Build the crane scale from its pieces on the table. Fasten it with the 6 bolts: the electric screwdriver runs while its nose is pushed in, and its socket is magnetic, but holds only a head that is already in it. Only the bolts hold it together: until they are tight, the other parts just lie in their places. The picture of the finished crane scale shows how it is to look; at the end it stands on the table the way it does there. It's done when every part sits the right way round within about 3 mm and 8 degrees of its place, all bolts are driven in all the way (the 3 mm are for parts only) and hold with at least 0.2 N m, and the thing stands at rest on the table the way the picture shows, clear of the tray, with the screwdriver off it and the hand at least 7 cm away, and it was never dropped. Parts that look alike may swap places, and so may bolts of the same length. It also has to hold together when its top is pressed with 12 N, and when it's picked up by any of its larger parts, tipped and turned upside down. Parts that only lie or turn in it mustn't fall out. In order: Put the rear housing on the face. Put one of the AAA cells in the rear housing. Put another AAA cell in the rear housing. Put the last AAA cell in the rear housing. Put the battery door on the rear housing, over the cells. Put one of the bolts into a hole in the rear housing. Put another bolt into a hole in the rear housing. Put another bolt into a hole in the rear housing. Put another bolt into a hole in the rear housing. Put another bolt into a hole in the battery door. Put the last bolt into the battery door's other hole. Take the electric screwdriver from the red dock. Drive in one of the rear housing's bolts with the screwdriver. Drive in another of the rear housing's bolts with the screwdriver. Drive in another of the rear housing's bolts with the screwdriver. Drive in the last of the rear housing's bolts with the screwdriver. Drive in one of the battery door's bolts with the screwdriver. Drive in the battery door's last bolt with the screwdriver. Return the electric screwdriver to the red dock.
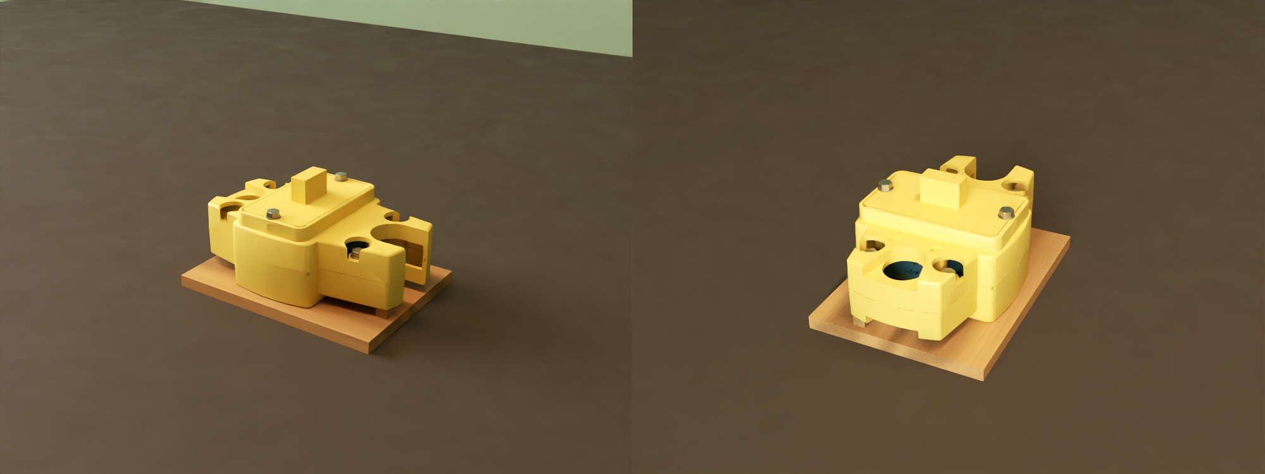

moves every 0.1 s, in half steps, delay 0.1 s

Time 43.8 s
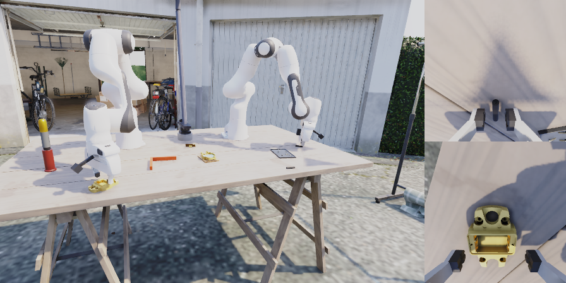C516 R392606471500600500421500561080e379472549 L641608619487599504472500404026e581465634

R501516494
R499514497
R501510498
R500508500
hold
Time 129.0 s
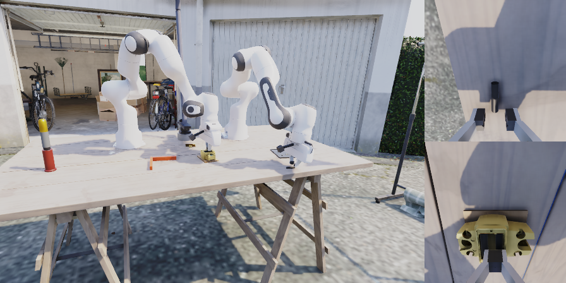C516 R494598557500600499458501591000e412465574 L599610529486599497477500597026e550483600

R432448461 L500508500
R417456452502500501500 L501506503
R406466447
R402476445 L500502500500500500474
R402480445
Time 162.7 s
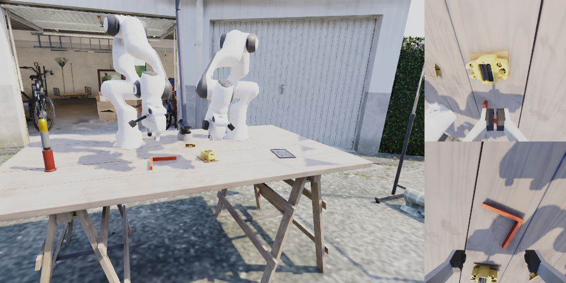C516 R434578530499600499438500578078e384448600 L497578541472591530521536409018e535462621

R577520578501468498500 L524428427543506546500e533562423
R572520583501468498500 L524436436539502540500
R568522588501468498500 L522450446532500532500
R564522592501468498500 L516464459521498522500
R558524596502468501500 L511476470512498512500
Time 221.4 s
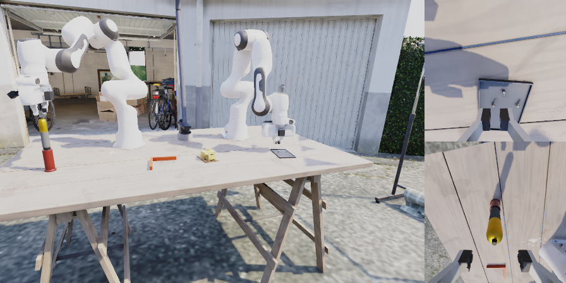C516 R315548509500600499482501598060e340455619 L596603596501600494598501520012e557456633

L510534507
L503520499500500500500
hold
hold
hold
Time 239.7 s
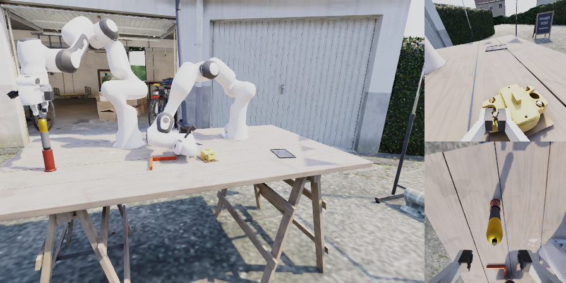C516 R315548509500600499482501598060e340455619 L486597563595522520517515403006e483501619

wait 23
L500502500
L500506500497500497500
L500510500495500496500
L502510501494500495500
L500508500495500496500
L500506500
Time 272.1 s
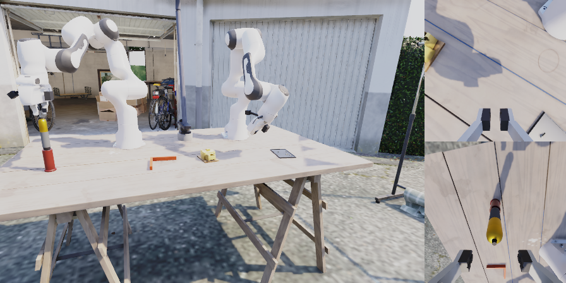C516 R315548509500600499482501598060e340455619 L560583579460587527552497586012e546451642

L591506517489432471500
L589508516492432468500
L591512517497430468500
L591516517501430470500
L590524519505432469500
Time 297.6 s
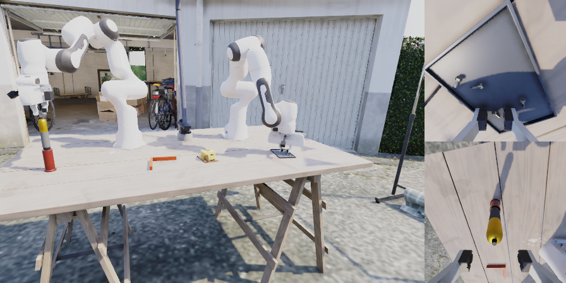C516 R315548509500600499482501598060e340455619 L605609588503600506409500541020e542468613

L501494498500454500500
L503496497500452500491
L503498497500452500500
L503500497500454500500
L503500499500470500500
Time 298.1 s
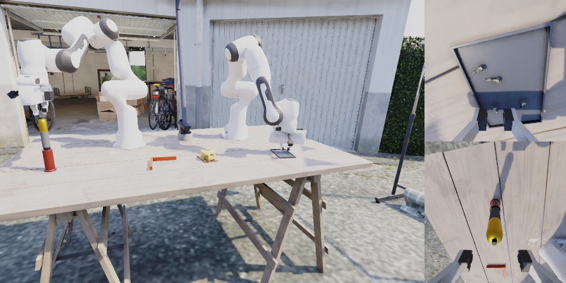C516 R315548509500600499482501598060e340455619 L605608587500600507400500500012e539469612

L502500501500488500500
hold
hold
hold
hold
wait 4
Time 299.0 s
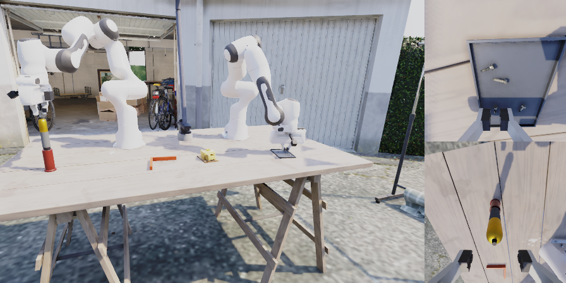C516 R315548509500600499482501598060e340455619 L606608587499600507400500491011e539469612

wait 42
L500502500
L500510500
L500514500
L500514500
L500510500
L500506500
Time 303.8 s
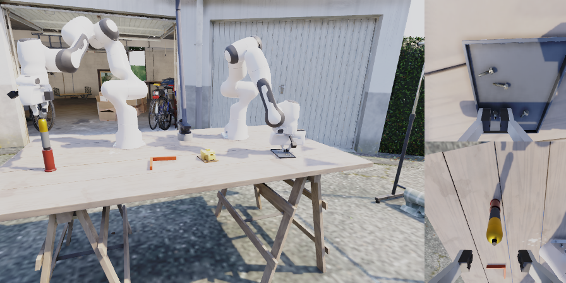C516 R315548509500600499482501598060e340455619 L605611587499600507400500491011e539471610

L500502500
hold
L500502500500500500488
hold
L500500500
hold
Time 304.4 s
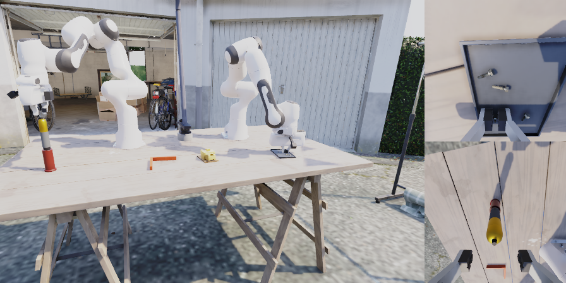C516 R315548509500600499482501598060e340455619 L605611587499600507400500491006e540471609

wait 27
L500492500
L499474502
L490454498496506500500
L473438488487518499500
L448436479478534499500
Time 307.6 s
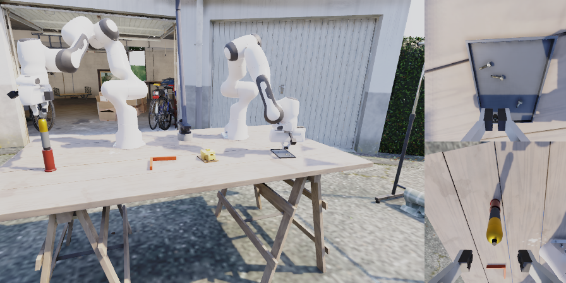C516 R315548509500600499482501598060e340455619 L603603587500600502400500497006e539464618

L426444469470550504500
L409458464464560508500
L402470460462562511500
L396480458464562517500
L395486455466564522500
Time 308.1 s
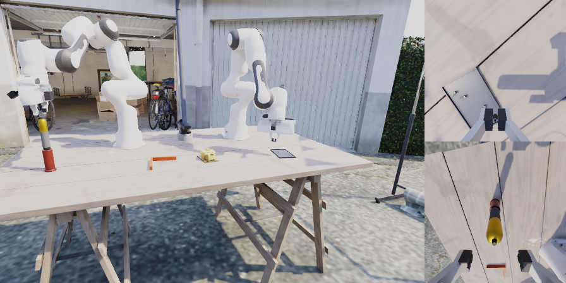C516 R315548509500600499482501598060e340455619 L580592578487596474412501547006e546452639

L393490456469564525500
L394488459469562530500
L395488461474562534500
L396488464477564536500
L394488463481564537500e481518454
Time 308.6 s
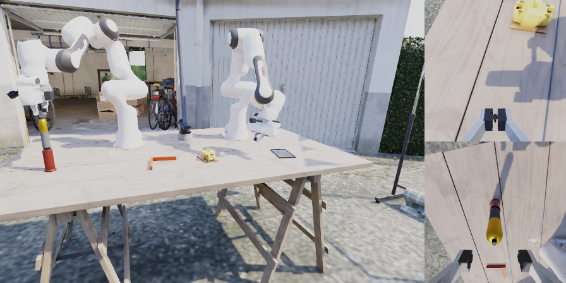C516 R315548509500600499482501598060e340455619 L552589567446579471452500588006e545453638

L394486463486562540500
L395484466490564542500
L397484467496564544500
L397486465500562544500
L396490464506562544500
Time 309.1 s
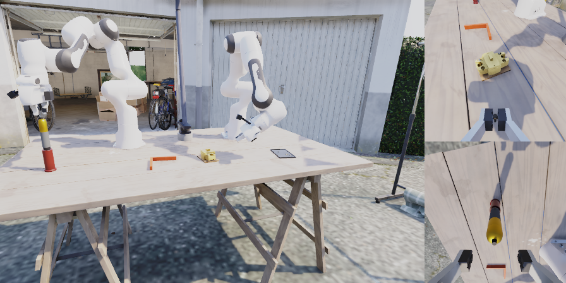C516 R315548509500600499482501598060e340455619 L525585558415552507508499600006e539462620

L396500464510562542500e473590400
L398514468515562540500
L415530475516552533500
L442544483514534524500
L467548490509518515500
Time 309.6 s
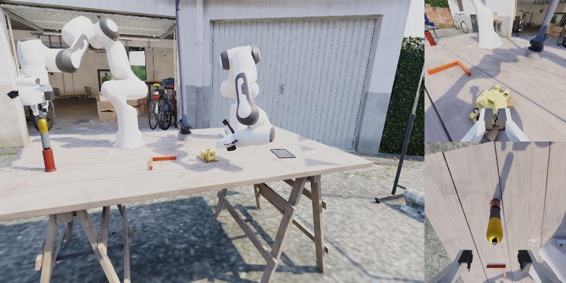C516 R315548509500600499482500598060e341455619 L502589550419524553554499584006e533486598

L486542496
R500500500 L498532499
L500520500
L500512500
L500506500
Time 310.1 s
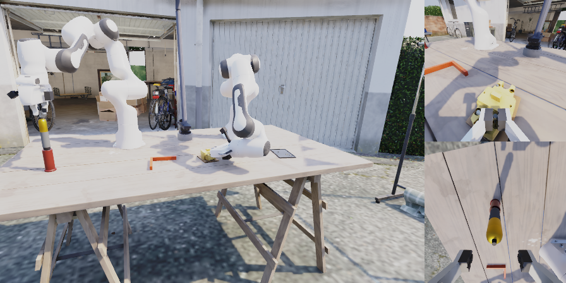C516 R315548509500600499482501598060e340455619 L500597550419520556557499582006e533494594

R500500500
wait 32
L500504500
L500510500
L500512500
L500510500
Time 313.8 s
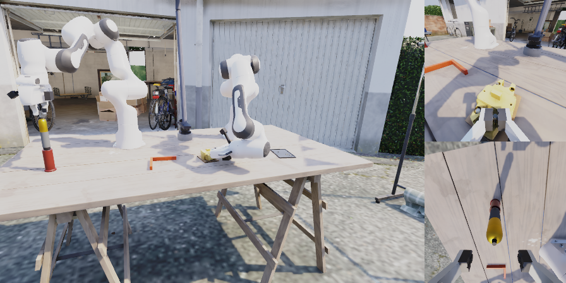C516 R315548509500600499482501598060e340455619 L500598550419520556557499582006e533495594

L500508500
L502508501
hold
L500502500
hold
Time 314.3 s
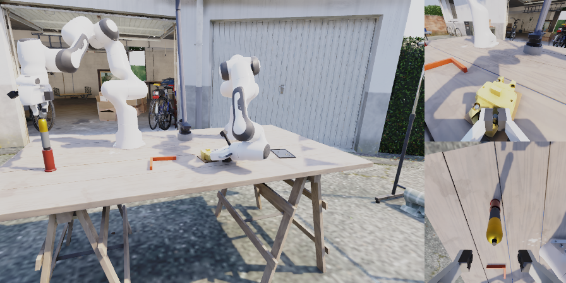C516 R315548509500600499482501598060e340455619 L500600550419520556557499582006e533496593

hold
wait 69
L500500500500500500515
L500500500500500500504
hold
hold
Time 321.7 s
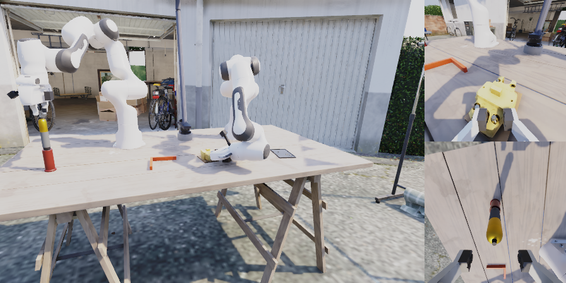C516 R315548509500600499482501598060e340455619 L500600550419520556557499582013e533496593

hold
hold
hold
L503488499
L506470496e496482509
L523452497496498494500
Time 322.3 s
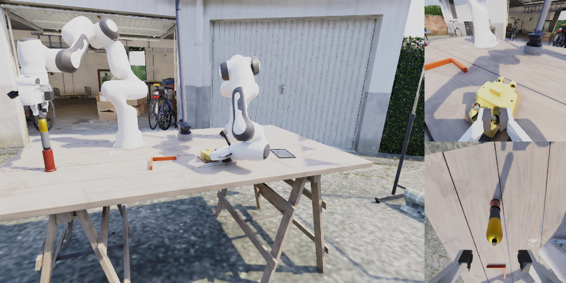C516 R315548509500600499482501598060e340455619 L501598550419520556557499582010e533494594

L545444503491494487504
L571448508484490477500
L590464519482486468500
L601486528480484462500
L608504533479484460497
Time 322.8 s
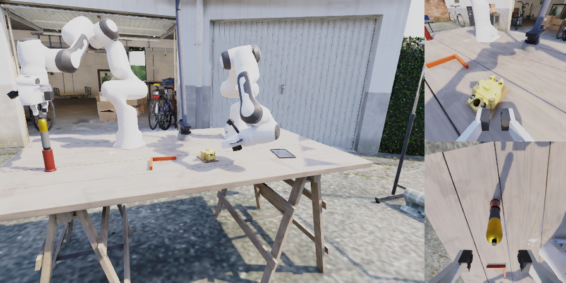C516 R315548509500600499482501598060e340455619 L517587552420541545548499587014e536475607

L607514535479484458500e503444556
L609514531480484456500
L607514530483484455500
L611514530485484456500
L611516530486484454500
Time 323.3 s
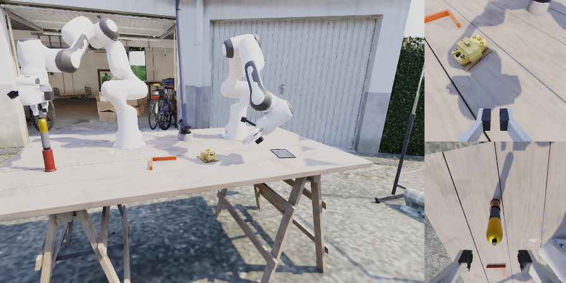C516 R315548509500600499482501598060e340455619 L546590560437574523534500594011e538462620

L611516532487484455500
L608518533488484453500e502482529
L611518532490484454500
L609520531491484452500
L612522533493482453500
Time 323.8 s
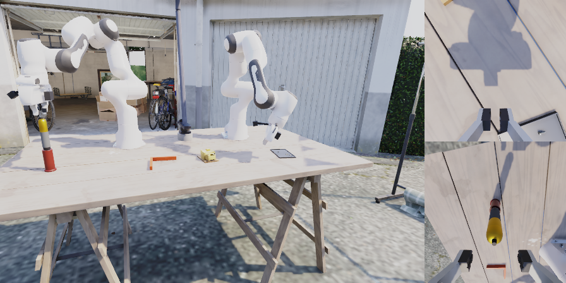C516 R315548509500600499482501598060e340455619 L575594569468594506519500598011e540458627

L606528532494484454500
L602534531496484454500
L582542523497486462500
L558548517498490475500e494544440
L532544508499496487500
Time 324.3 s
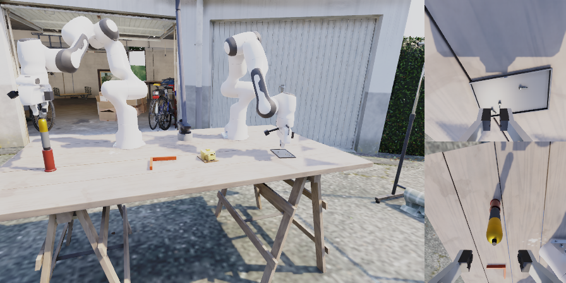C516 R315548509500600499482501598060e340455619 L599602576502600499505500600011e539465617

L514536504
L504522500
L502510501501500498500
L500502500
hold
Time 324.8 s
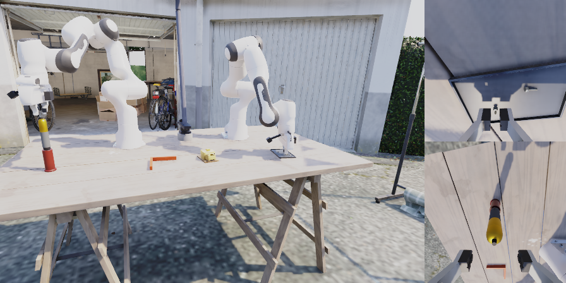C516 R315548509500600499482501598060e340455619 L602608577507600500504500600011e540469612

hold
hold
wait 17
L500504500
L500510500
L502514501
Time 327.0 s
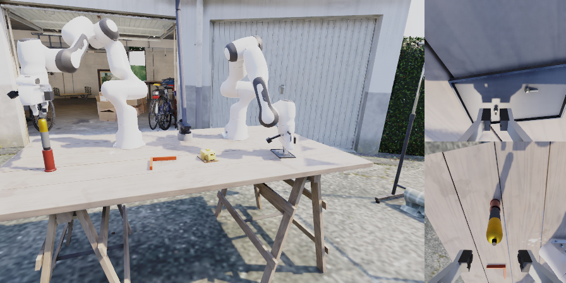C516 R315548509500600499482501598060e340455619 L602609577507600500504500600011e540470611

L503512499
hold
L498504499
hold
L500502500
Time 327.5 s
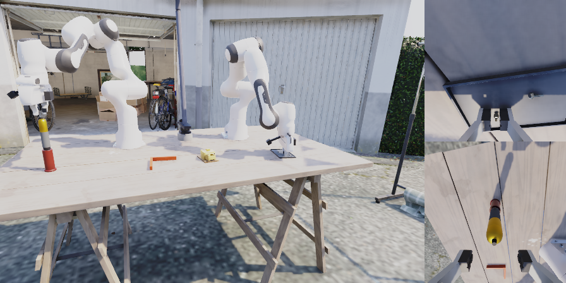C516 R315548509500600499482501598060e340455619 L602611577507600500504500600011e541471610

hold
L500500500500500500489
hold
hold
hold
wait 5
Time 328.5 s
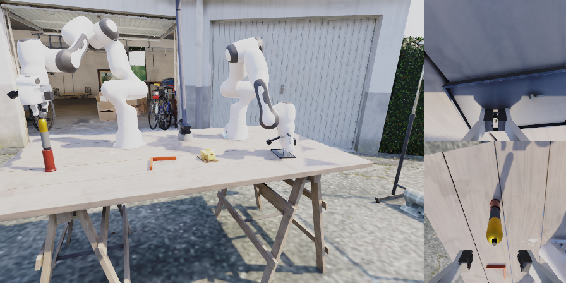C516 R315548509500600499482501598060e340455619 L602611577507600500504500600006e541471610

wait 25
L500490500
L498470499
L484448497499498506500
L461434498499492517500
L431436498498486528500
L404448494499480537500
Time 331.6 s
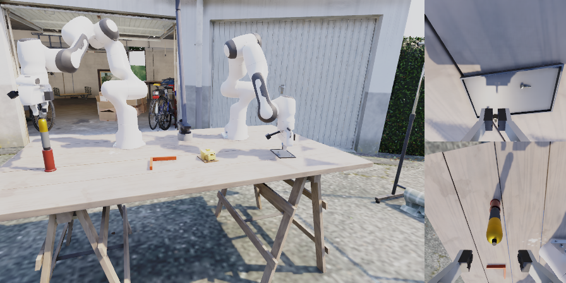C516 R315548509500600499482501598060e340455619 L597600576499600499500501600006e539460623

L388462491498478543500
L382472489496480544500
L380480488493480545500
L380484488491478544500
L382486489488478545500
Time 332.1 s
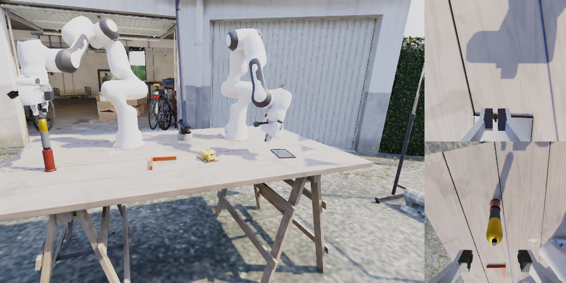C516 R315548509500600499482501598060e340455619 L567592574464593492480501598006e544453638

L383486487485480544500
L384486485485480544500
L383484483483478543500
L383484483481478542500
L384482485479480541500
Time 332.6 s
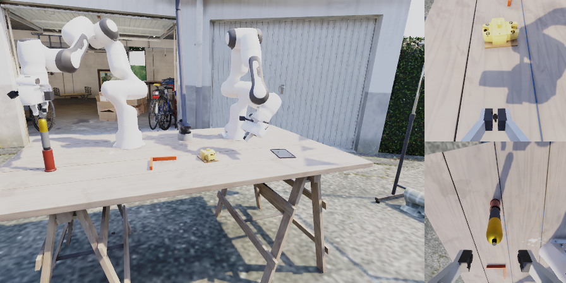C516 R315548509500600499482501598060e340455619 L537588571436571470460503592006e542452640

L383482487478480540500
L382484489476478540500e462508483
L382492489474478539500
L386502486473480536500
L403520487475482531500
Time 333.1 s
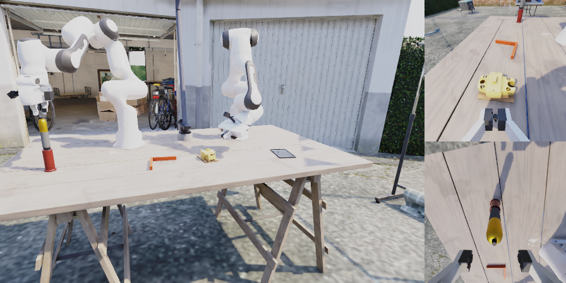C516 R315548509500600499482501598060e340455619 L506585567425538446443504582006e531455634

L427538491481486522500
L459548495487492514500
L484544497
L498534499
L503524499500498500500
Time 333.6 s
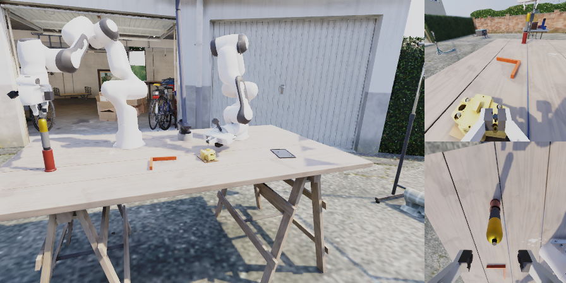C516 R315548509500600499482501598060e341455619 L493594566426520436436504577006e518467621

L500514500
hold
hold
hold
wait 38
L500504500
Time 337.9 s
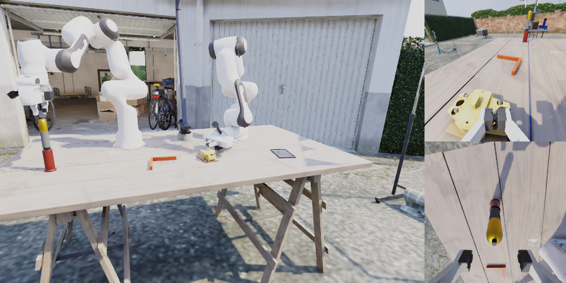C516 R315548509500600499482501598060e340455619 L493596566426520436435504576006e518468619

L500508500
L502510501
L503508499
L501508498
L500508500
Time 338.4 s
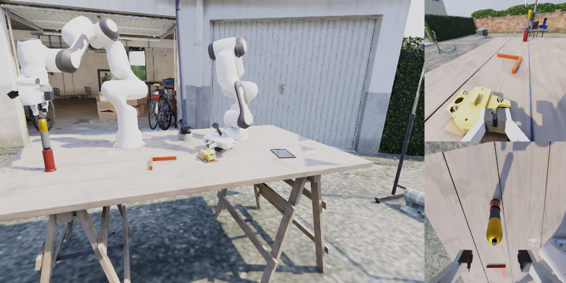C516 R315548509500600499482501598060e340455619 L493598565426520436435504576006e517470617

L500506500
L503504499
hold
L500502500
hold
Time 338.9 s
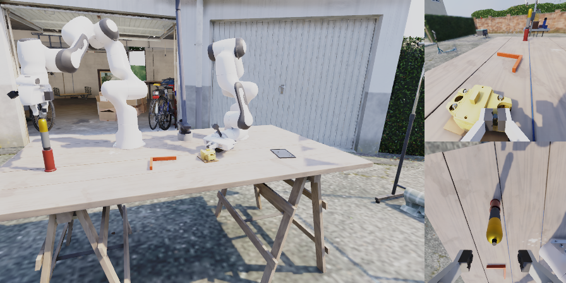C516 R315548509500600499482501598060e340455619 L493600565426520436435504576006e516471616

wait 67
L500500500500500500515
L500500500500500500504
hold
hold
hold
